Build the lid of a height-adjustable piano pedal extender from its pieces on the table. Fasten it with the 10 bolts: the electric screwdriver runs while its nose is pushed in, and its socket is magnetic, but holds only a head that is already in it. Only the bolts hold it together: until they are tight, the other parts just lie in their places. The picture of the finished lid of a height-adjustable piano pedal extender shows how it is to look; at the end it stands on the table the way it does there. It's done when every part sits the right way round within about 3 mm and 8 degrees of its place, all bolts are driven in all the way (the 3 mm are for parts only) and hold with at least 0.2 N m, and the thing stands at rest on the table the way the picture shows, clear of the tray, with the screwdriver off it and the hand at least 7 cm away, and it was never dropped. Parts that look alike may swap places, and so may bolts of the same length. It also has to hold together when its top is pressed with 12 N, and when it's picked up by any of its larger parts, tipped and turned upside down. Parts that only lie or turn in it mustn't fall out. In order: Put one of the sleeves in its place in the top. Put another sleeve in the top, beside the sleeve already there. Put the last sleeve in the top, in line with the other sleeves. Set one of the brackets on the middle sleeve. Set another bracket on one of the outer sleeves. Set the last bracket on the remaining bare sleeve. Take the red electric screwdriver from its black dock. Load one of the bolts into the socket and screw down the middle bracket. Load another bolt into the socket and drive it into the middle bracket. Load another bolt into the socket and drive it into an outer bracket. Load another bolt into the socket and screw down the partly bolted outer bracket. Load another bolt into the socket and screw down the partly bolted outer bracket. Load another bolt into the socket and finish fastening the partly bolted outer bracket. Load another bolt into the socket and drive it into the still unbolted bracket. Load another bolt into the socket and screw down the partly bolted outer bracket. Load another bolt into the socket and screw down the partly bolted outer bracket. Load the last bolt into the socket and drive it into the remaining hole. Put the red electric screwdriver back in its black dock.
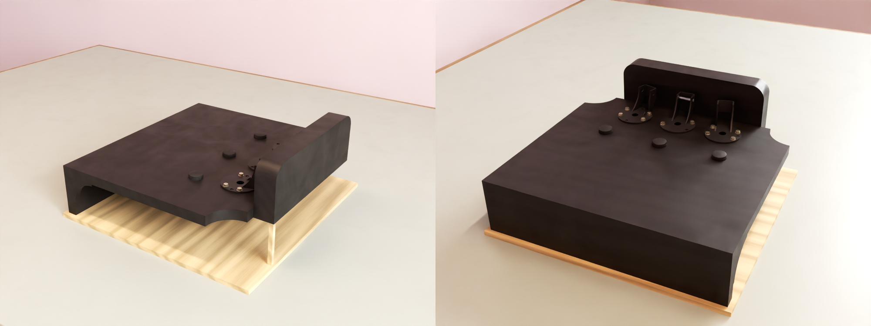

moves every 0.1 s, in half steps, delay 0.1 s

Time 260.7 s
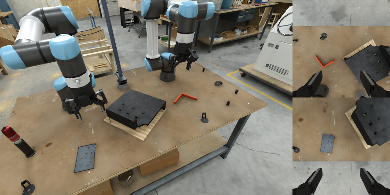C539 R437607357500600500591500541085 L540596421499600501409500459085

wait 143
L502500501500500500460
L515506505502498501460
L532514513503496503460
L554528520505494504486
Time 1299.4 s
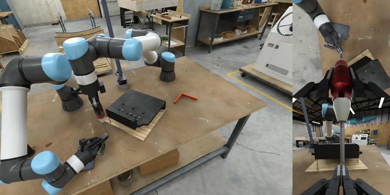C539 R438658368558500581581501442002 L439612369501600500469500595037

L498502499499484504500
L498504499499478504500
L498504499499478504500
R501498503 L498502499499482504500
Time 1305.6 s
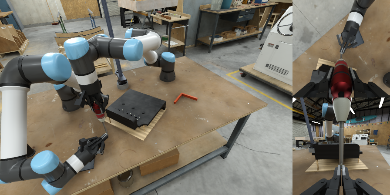C539 R437658368558500581581501442002 L439612370500600500401500513037

L499502497499446502500
L499500497499480502500
R501498503 L498502499498508499500
L498502499498518499500
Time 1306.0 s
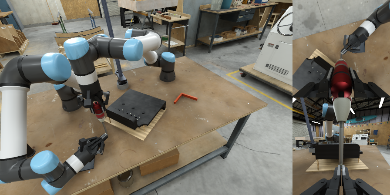C539 R437658368558500581581501442002 L439612369499600501401500487037

L499500497497520501500
R502498501 L499502497499518502500
R502500501 L499502497497514501500
hold
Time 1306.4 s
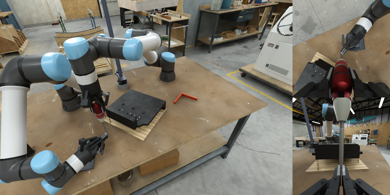C539 R437658368558500581581501442002 L439612369500600501400500500037

hold
R500498500
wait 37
R500502500
R500508500498500499500
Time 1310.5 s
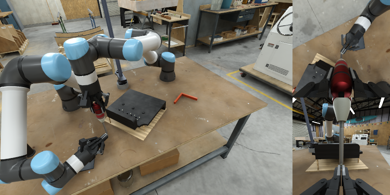C539 R437658368558500581581501442002 L439612369500600500400500502037

R499508497492500504500
R497502495486500510500
R495498490480500515500
R494498487480500515500
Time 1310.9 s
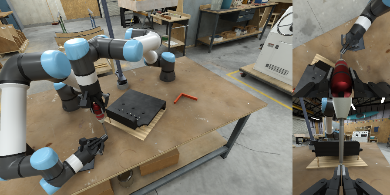C539 R436659367558511581581500442002 L439612369499600500400499502037

R496498488484500511500
R496500492487500508500
hold
hold
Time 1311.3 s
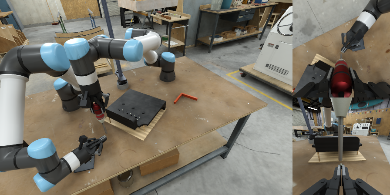C539 R436659365557522579581500442002 L439612369499600500400499502037

hold
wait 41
R502500501503500499500
R501500503508500494500
R502502507514500490500
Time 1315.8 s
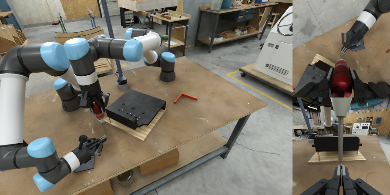C539 R436659365557520580581500442002 L439612369499600500400499502037

R501504509518500489500
R503504509518500489500
R504504506516502489500
R503502503511500491500
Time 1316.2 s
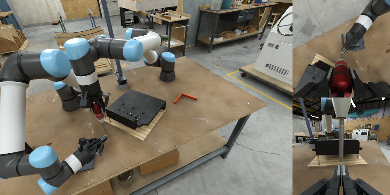C539 R436660367558506581581501441002 L439612369499600500400499502037

R499502502506500494500
R499500502503500497500
R500500500503500499500
R501498498
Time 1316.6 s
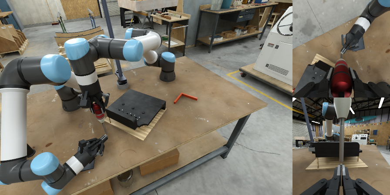C539 R437660367559500581581500441002 L439612369499600500400499502037

R500498500
R500496500
R500496500
hold
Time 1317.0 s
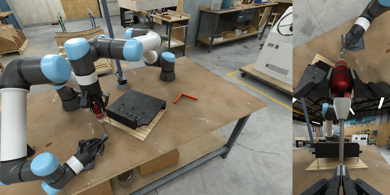C539 R437659367559500581581500441002 L439612369499600500400499502037

R498498499
hold
R500498500
hold
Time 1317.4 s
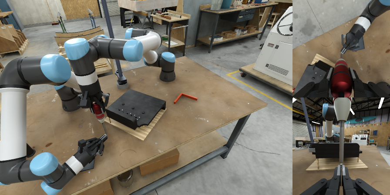C539 R436659367559500581581500441002 L439612369499600500400499502037

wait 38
R500498500
R500496500
hold
hold
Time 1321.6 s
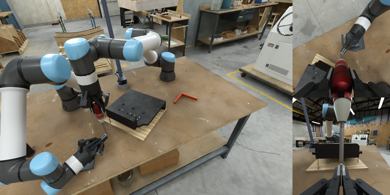C539 R436658367559500581581500441002 L439612369499600500400499502037

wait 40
R505498504
R507496504
R499496502
R492498499
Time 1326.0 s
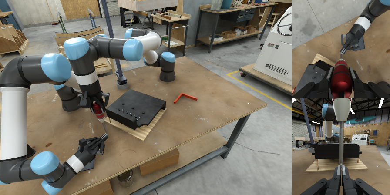C539 R437658368559500581581500441002 L439612369500600500400500502037

R494498500
R499498502 L500500500500498500500
R507496504 L500502500501492498500
R511496504 L500502500500482500500
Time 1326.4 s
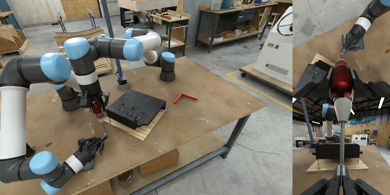C539 R437658368559500581581500441002 L439612369500600500400500499037

R508496501 L498502499499462502500
R503496499 L497502497499446502500
R492496498 L497502497499438504500
R487496496 L499502497499436504500
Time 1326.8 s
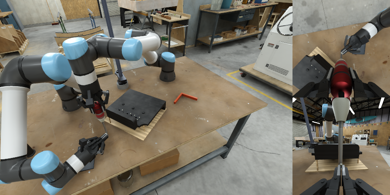C539 R437658367559500581581500441002 L439612369500600501406500465037

R494498500 L501502498499434502500
R503498503 L501504498500434500500
R506498502 L501502498500436500500
L499502497498436499500
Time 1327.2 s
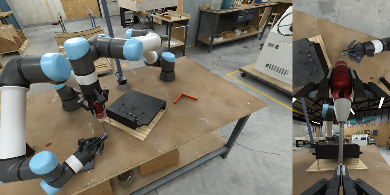C539 R436658367559500581581500441002 L439612369500600501434500425037

R500498500 L499504497497434501500
L499504497497444501500
L499502496497474501500
L499502496498504499500
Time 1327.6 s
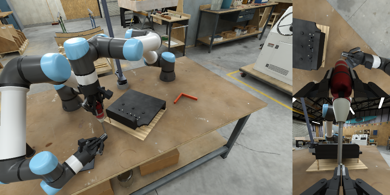C539 R436658367559500581581500441002 L439612369499600501465501406037

L499502497496518499500
R501498503 L499504497496522501500
L499502497496520501500
L499504496497514501500
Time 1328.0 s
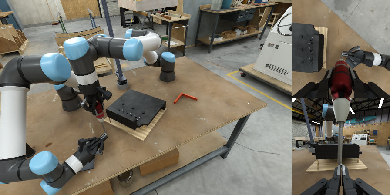C539 R436658367559500581581500441002 L439612369499600501453501412037

R501498503 L499502497497508501500
hold
hold
hold
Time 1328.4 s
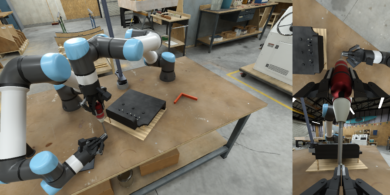C539 R437658367559500581581500441002 L439612370499600501450501413037

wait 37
R499500504
hold
R501498496
R503498491
R504498493 L499502497
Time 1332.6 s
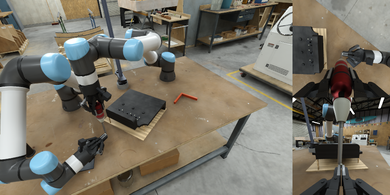C539 R437658367559500581581500441002 L439612369499600501450500413037

R504498499 L499502497500504500500
R499498508 L498500499500510500500
R496498513 L498500499500520500500
R494496511 L499500497497538501500
